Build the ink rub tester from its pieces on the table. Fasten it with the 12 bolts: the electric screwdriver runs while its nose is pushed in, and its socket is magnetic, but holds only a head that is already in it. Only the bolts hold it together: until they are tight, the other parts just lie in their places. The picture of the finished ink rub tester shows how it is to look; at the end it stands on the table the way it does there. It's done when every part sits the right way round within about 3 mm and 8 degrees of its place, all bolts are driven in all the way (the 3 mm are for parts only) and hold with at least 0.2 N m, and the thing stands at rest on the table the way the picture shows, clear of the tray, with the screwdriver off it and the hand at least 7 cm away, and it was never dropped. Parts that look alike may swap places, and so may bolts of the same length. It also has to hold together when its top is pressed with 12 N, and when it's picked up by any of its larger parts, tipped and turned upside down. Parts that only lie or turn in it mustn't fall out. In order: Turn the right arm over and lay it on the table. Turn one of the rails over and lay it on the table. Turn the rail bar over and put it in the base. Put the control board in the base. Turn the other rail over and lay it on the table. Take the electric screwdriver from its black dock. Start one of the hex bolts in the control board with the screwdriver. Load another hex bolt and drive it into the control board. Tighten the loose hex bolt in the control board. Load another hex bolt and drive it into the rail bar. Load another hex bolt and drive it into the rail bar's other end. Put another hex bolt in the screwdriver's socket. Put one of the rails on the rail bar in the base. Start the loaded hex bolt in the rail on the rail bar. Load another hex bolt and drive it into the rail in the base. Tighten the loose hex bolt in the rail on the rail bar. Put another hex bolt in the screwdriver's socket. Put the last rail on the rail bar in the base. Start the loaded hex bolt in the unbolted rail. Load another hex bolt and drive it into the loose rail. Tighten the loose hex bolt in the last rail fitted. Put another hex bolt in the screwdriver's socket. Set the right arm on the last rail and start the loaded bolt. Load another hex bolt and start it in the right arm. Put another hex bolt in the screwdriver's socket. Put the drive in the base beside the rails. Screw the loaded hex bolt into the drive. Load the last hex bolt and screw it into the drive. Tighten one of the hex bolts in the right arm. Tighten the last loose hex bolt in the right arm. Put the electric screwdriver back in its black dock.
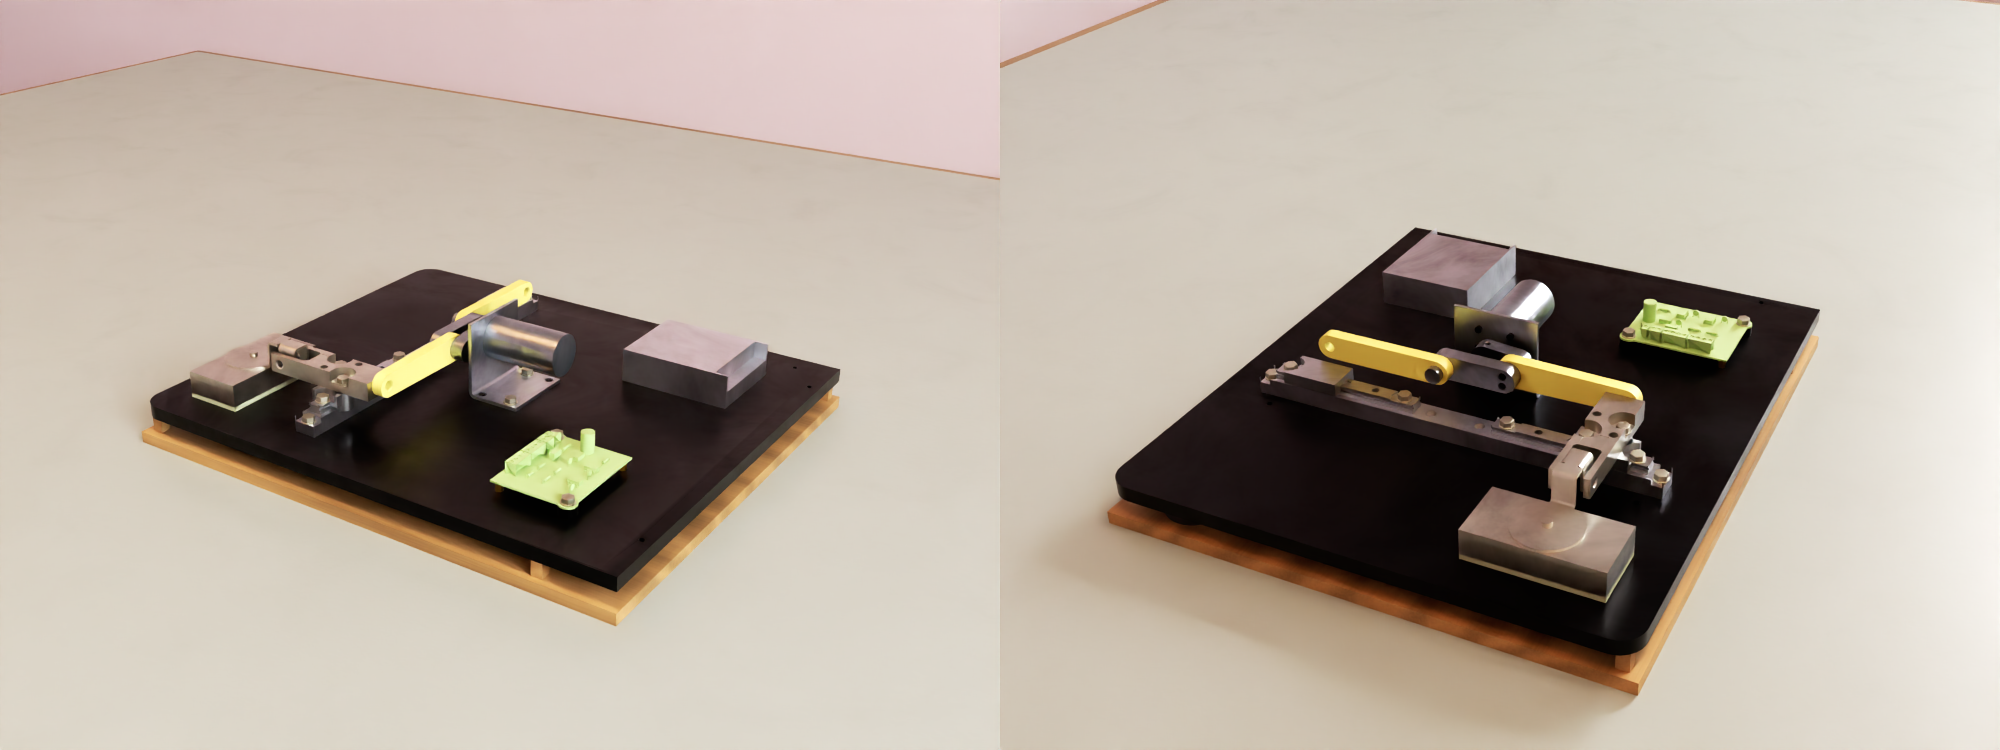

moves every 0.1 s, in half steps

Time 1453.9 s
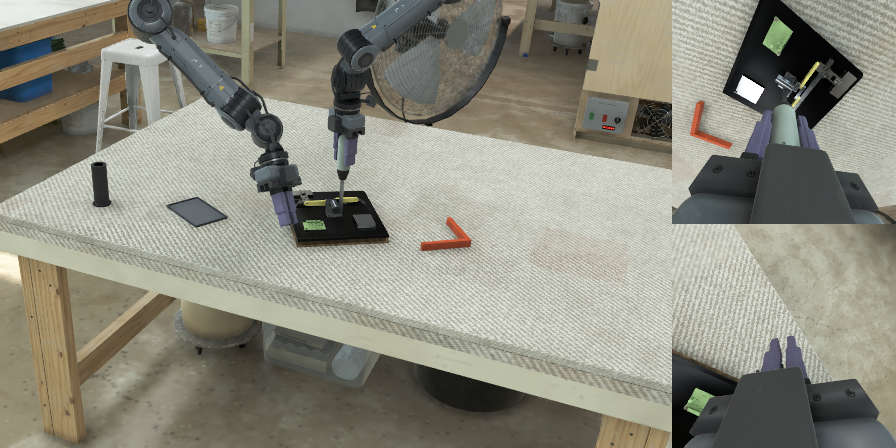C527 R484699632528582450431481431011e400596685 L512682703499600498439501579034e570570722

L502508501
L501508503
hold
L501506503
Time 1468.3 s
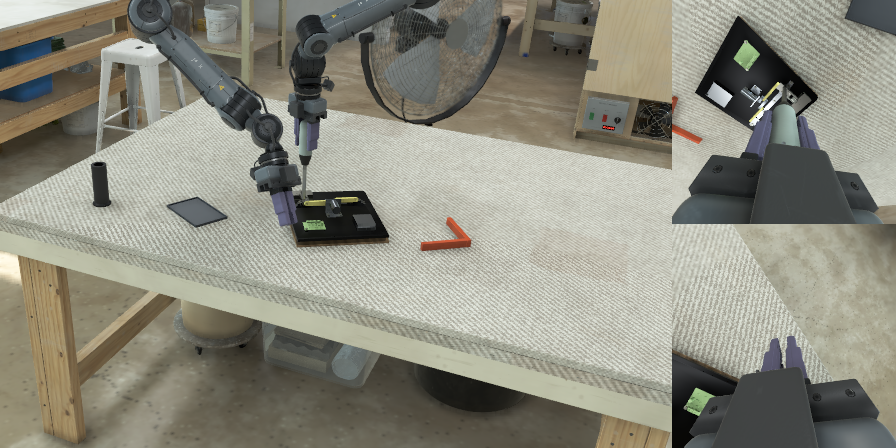C527 R484699632528582450431481431011e400596685 L487676708500600497427502568034e553573719

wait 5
L500500500
L500502500
L500504500
L500504500
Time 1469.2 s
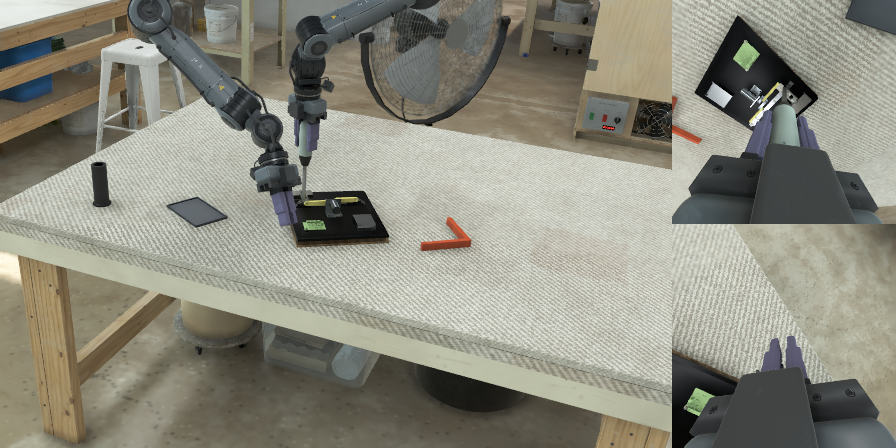C527 R484699632528582450431481431011e400596685 L487677708500600497427502568034e553574719

L500504500
L502506501
L502508501
L502508501
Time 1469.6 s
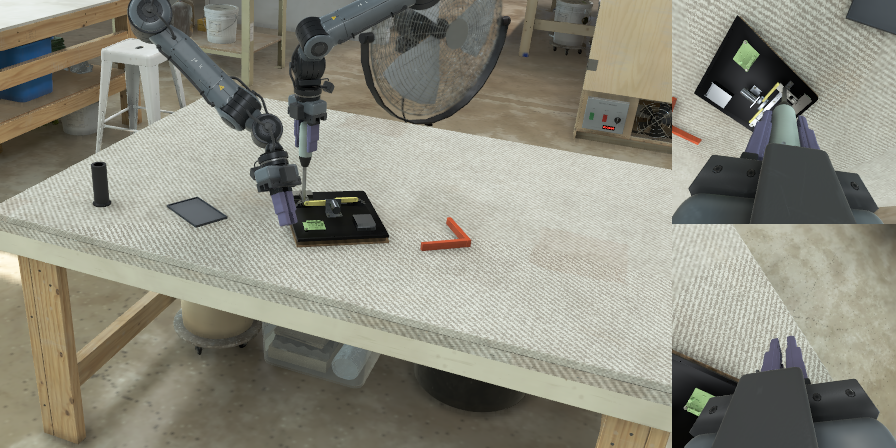C527 R484699632528582450431481431011e400596685 L487677708500600497427502568034e553574719

L500508500
L500508500e500512507
L499508502
L501510503e505518512
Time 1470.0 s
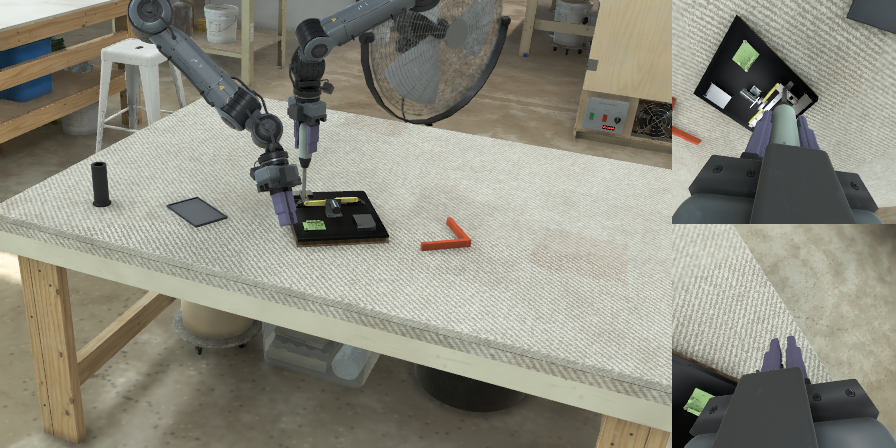C527 R484699632528582450431481431011e400596685 L487678708500600497427502568034e553575720

hold
L502506501
L503506499
hold
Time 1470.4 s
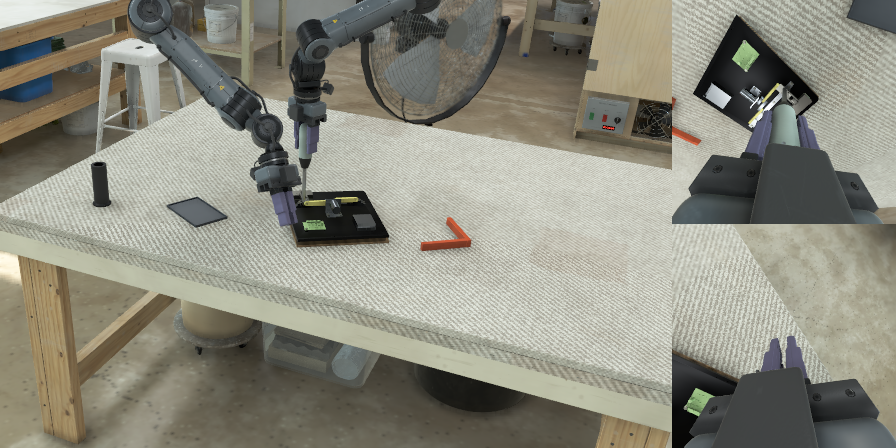C527 R484699632528582450431481431011e400596685 L487678708500600498427502568034e553577721

L502508501
hold
hold
L501508503
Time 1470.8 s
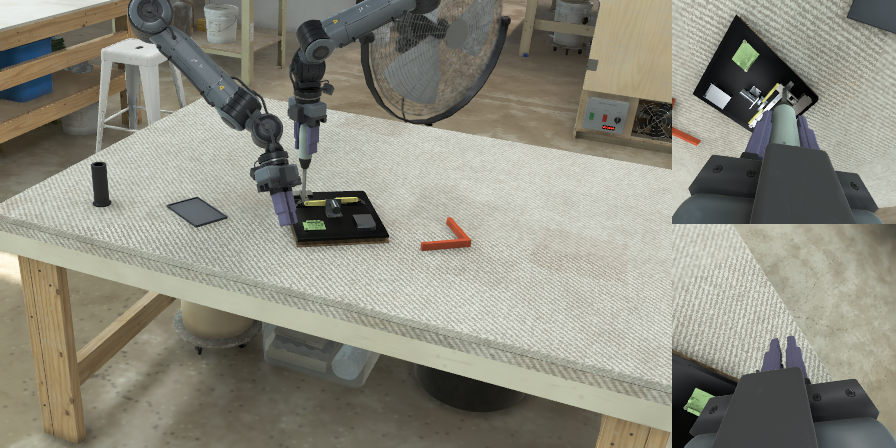C527 R484699632528582450431481431011e400596685 L487678708500600498427502568034e553577721

hold
hold
hold
hold
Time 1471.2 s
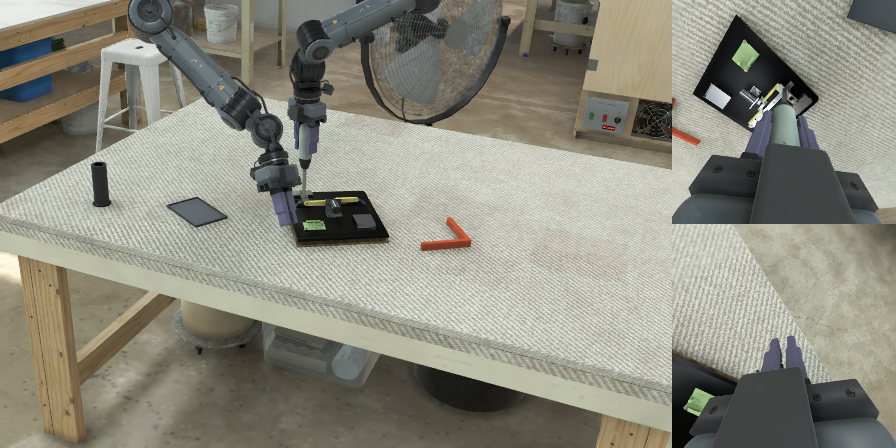C527 R484699632528582449431481431011e400596685 L487679708500600497427502568034e553577721

hold
hold
hold
hold
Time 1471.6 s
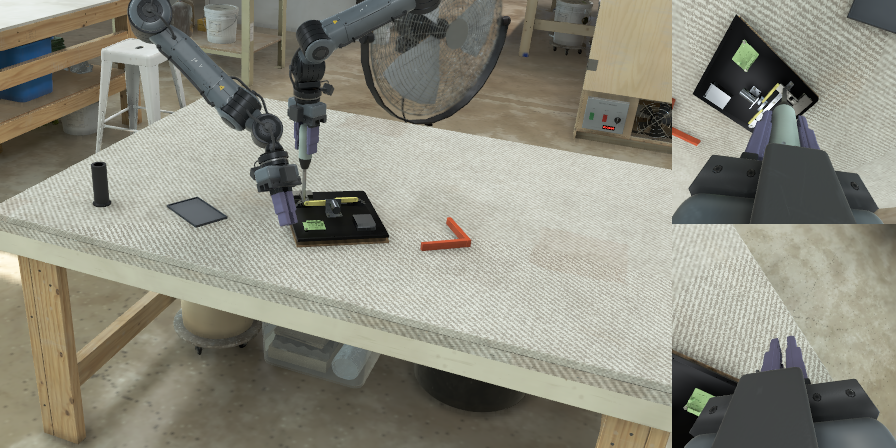C527 R484699632528582449431481431011e400596685 L487679708500600497427502568034e553577721

L501508503
hold
hold
hold
